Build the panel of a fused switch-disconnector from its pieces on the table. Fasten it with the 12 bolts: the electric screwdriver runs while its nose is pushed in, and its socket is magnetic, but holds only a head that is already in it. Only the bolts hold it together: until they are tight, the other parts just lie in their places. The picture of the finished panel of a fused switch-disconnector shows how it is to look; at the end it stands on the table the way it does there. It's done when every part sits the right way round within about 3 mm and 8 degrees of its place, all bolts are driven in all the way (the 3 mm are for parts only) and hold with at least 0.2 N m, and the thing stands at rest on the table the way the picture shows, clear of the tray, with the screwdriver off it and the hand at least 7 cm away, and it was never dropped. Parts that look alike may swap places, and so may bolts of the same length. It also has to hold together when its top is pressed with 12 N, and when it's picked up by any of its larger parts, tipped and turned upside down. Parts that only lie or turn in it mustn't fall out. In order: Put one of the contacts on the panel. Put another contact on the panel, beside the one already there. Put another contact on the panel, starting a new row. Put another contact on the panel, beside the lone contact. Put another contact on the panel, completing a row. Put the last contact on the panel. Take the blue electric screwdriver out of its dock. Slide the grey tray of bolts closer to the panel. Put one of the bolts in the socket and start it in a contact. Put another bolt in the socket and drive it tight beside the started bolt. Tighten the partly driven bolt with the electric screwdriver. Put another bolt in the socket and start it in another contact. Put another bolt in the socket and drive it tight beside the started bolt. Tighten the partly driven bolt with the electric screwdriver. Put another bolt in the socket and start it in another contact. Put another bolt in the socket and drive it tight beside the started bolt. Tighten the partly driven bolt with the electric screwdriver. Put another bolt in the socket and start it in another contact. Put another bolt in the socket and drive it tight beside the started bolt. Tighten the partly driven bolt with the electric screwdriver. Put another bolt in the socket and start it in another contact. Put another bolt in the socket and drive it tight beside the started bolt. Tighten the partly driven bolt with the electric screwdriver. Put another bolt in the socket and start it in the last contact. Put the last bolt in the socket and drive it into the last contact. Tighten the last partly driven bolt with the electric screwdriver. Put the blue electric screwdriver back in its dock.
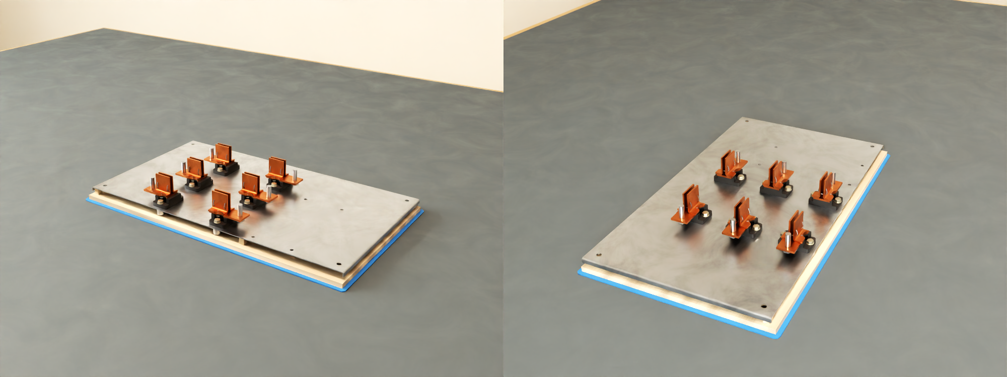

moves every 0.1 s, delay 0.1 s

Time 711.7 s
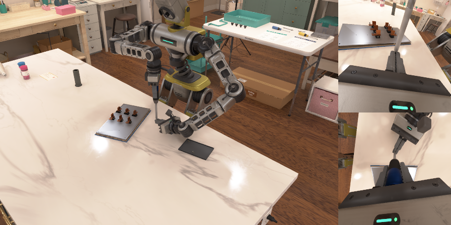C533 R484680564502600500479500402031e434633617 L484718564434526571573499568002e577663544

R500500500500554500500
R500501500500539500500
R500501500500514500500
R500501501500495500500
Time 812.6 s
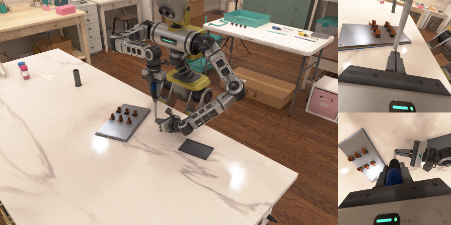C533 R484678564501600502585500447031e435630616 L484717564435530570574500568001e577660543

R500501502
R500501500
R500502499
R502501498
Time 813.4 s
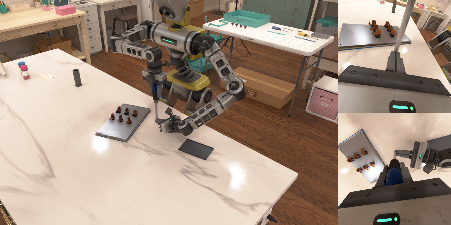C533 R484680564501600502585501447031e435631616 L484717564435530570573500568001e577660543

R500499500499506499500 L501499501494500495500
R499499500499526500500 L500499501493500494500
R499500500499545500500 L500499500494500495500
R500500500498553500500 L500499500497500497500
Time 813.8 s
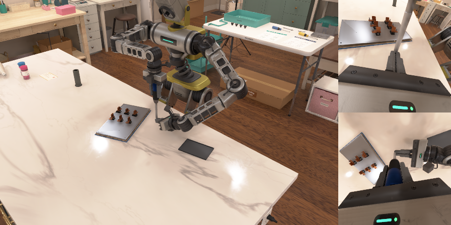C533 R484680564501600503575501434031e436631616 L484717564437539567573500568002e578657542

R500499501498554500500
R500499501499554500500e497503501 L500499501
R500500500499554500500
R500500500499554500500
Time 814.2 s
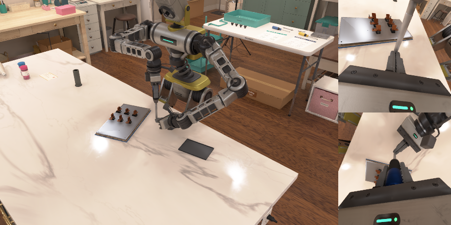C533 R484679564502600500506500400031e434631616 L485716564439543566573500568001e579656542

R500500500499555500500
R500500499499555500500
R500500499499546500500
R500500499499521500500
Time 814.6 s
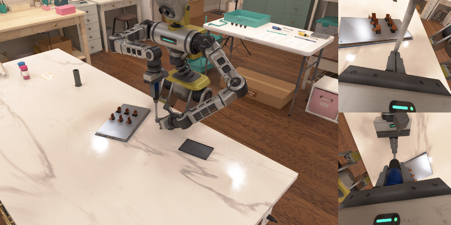C533 R484679564502600499432500427031e434631617 L485717564439543566573500568000e578655542

R500500499499499500500
R500500499499490500500
R500500499499489500500
R501501500499492500500
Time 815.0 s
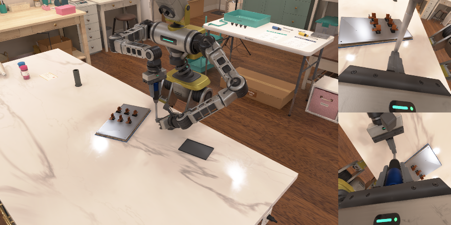C533 R484679564502600499423501436031e434631617 L485717564439543566573500568000e578655542

R500501500499495500500
R500501500499497500500
hold
hold
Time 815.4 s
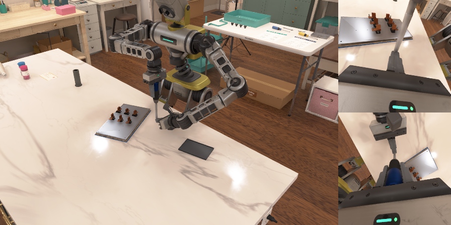C533 R484680564502600499429500429031e434631617 L485717564439543566573500568000e578655542

hold
hold
hold
hold
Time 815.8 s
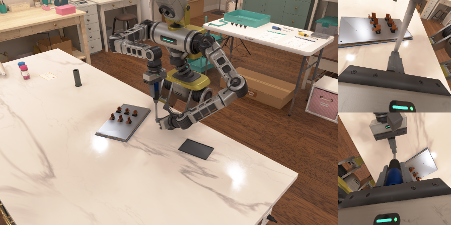C533 R484680564501600499429500429031e434631617 L485717564439543566573500568000e578655542

hold
L499499500500500500514
L499500500500500500511
hold
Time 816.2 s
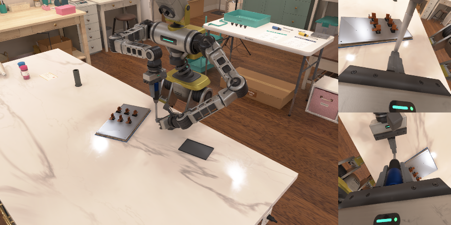C533 R484680564501600499429500429031e434631617 L485717564439543566573500568009e578655542

L501501500
hold
hold
hold
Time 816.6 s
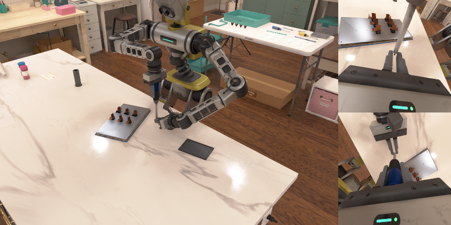C533 R484680564502600498429500429031e433631617 L485717564439543566573500568011e578655542

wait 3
R500498500 L500499500
hold
Re502505499 Le503504498
Le505508498
L500500500
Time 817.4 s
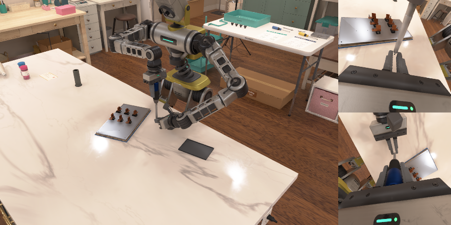C533 R484680564502600498429500429031e433632617 L485716564439543566573500568011e579656542

R500498500 L500499500e504507499
R500500500
R500500500
hold
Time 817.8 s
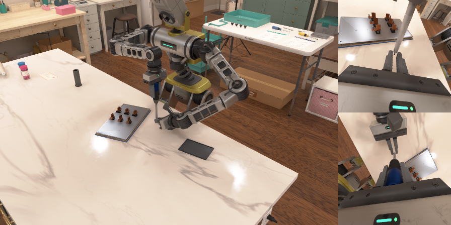C533 R484680564502600498429500429031e434635617 L485717564439543566573500568011e580659542

hold
hold
hold
R500500500
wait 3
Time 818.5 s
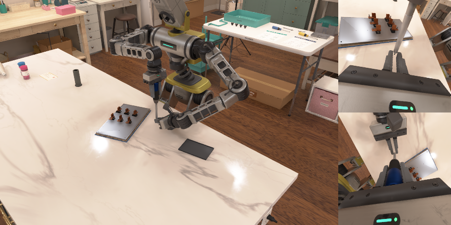C533 R484680564502600498429500429031e434635617 L485717564439543566573500568011e580659542

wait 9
R500498500 L501500499
R500492500 L504499495
R498486502 L509498490
R489488512 L518497485496502498500
R478493523 L526495480492504495500
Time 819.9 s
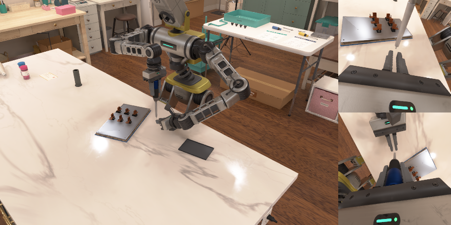C533 R484676565502600498429500429031e434634617 L487716561439543566573500568011e582658542

R469500532 L533492473488505491500
R465506537 L538491468485506489500
R463508538 L540492466483506488500
R463507536 L540493466482507488500
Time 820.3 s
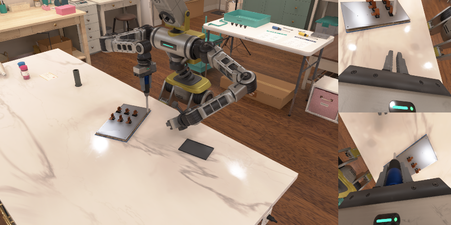C533 R470677579502600497429499429031e419635627 L502713549451563560579502562011e589651544

R465509533 L540492466483507488500
R469513528 L540492466483507488500
R480515517 L540492467483507488500
R492514507 L538491469483506488500
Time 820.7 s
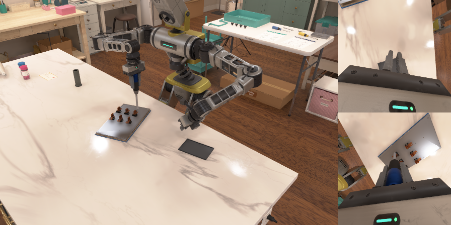C533 R455682591502600498429500429031e406639642 L520709535470584545585502553011e595645547

R499509501 L532492473486505490500
L523494480490504493500
L512497489495503496500
L504499496
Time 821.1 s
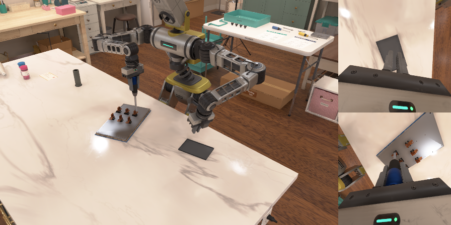C533 R455685592502600498429500429031e405641645 L532706525483594531588500547011e599643550

hold
hold
L500500501
hold
hold
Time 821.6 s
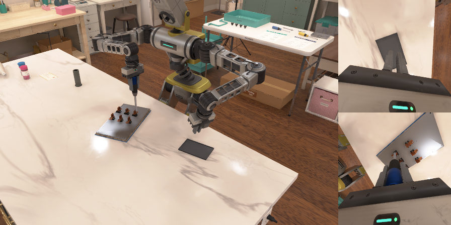C533 R455685592502600498429500429031e405641645 L533706525484594531589500547011e599643550

hold
hold
hold
hold
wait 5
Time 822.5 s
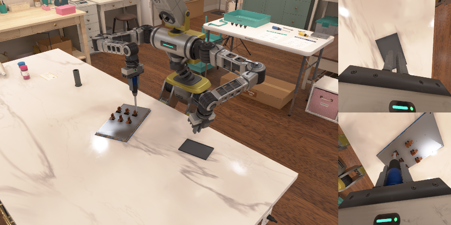C533 R455685592502600498429500429031e405641645 L533706525484594531589500547011e599643550

hold
hold
hold
hold
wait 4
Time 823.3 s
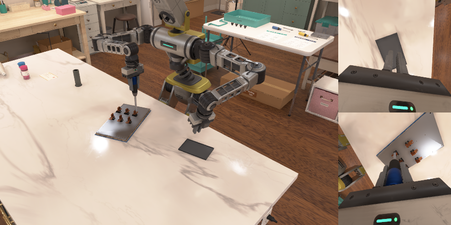C533 R455685592502600498429500429031e405641645 L533706525484594531589500547011e599643550

hold
hold
hold
hold
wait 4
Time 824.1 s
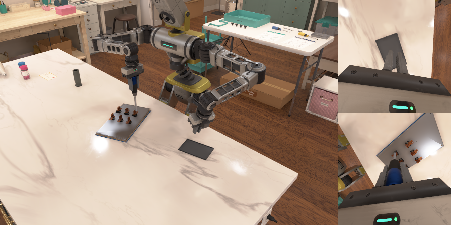C533 R455685592502600498429500429031e405641645 L533706525484594531589500547011e599643550

hold
hold
R500501499
R500503499
R500504499
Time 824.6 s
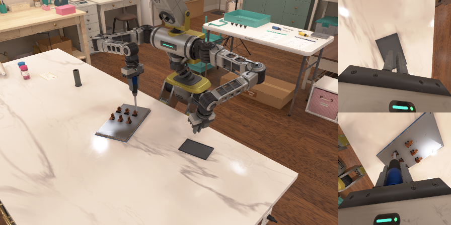C533 R455685592502600498429500429031e405641645 L533706525484594531589500547011e599643550

R500504499
R500504500
R500504500
R500503500
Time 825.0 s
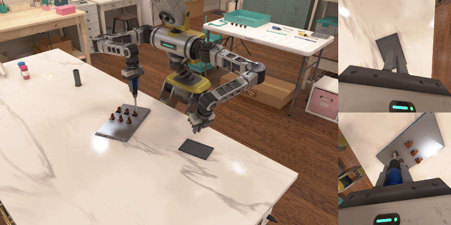C533 R455688592502600498429500429031e405642645 L533706525484594531589500547011e599643550

R500502500
R500502500
R500502500
R501501500
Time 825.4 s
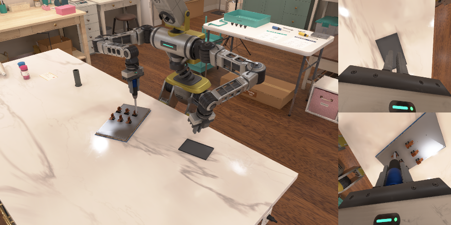C533 R455689592502600498429500429031e405643645 L533706525484594531589500547011e599643550

R501500500
R501500501
R500500501
R499500500
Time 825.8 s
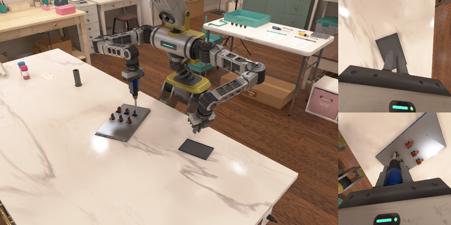C533 R455690592502600498429500429031e405643645 L533706525484594531589500547011e599643550

R499499499
R500499498
R501499498
R502500500
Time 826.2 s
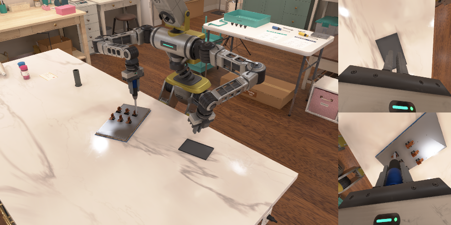C533 R455690591502600498429500429031e405643645 L533706525484594531589500547011e599643550

R501500502
R499500502
R497500501
hold
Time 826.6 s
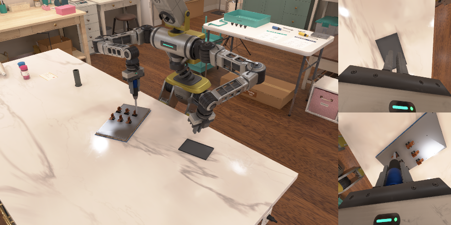C533 R455690592502600498429500429031e405643645 L533706525484594531589500547011e599643550

R500501501
R501502501
hold
hold
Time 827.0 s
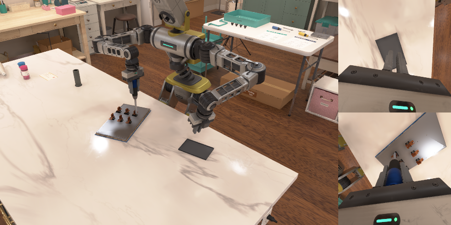C533 R455690592501600498429499429031e404643645 L533706525484594531589500547011e599643550

hold
hold
hold
hold
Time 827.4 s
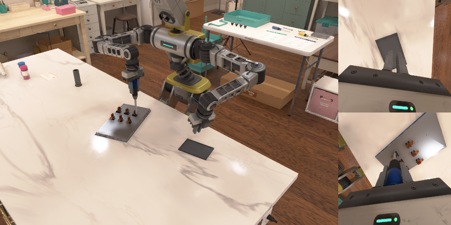C533 R455690592501600498429499429031e404643645 L533706525484594531589500547011e599643550

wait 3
R500501500
R500499500
R500498500
R500497499
R500498499
hold
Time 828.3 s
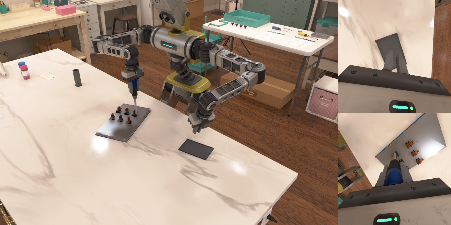C533 R455689592502600498429500429031e405643645 L533706525484594531589499547011e599643550

R500501500
hold
R499500500
R499500499
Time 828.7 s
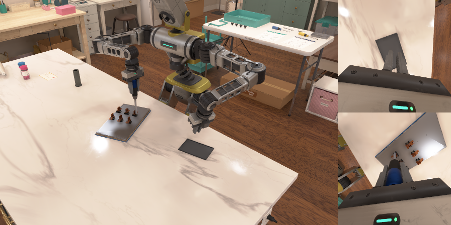C533 R455690592502600498429500429031e405643645 L533706525484594531589500547011e599643550

R501500499
R503501500
R502501501
R500500502
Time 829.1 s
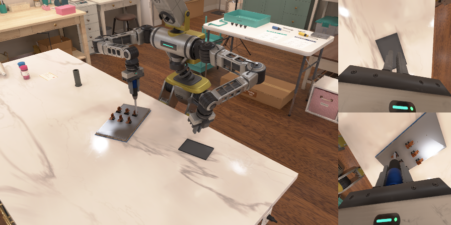C533 R455690591502600498429500429031e405643645 L533706525484594531589500547011e599643550

R498499501
R497499500
R498500499
R500500499
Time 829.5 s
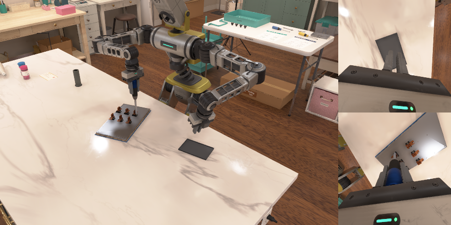C533 R454690592502600498429500429031e404644645 L533706525484594531589500547011e599643550

hold
R501500501
hold
R501500501
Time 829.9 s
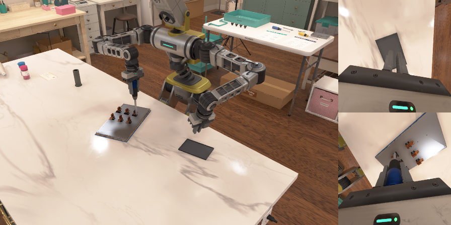C533 R455691591502600498429500429031e405644645 L533706525484594531589500547011e599643550

hold
hold
hold
hold
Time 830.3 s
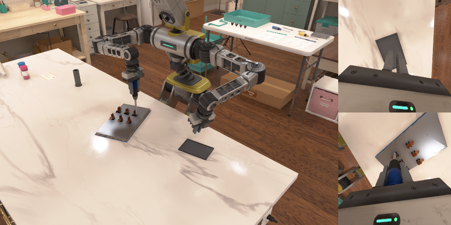C533 R455691592502600498429500429031e405644645 L533706525484594531589500547011e599643550

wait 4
R500500500
hold
R500501500
hold
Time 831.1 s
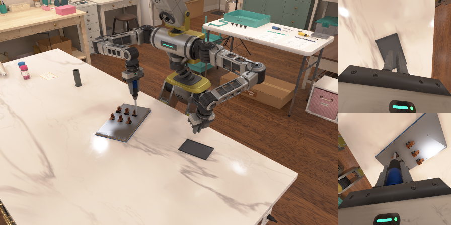C533 R455691592502600498429500429031e405644645 L533706525484594531589500547011e599643550

R501500500
R501500501
R500500501
R498500500
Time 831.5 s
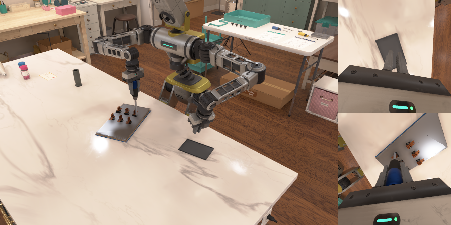C533 R455691592502600498429500429031e405644645 L533706525484594531589500547011e599643550

R499499499
R501499498
R502500498
R502500500
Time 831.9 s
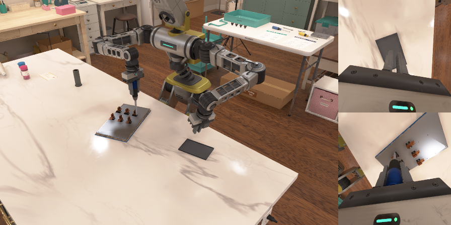C533 R455691592502600498429500429031e405644645 L533706525484594531589500547011e599643550

R501500501
R499500501
R498500500
hold
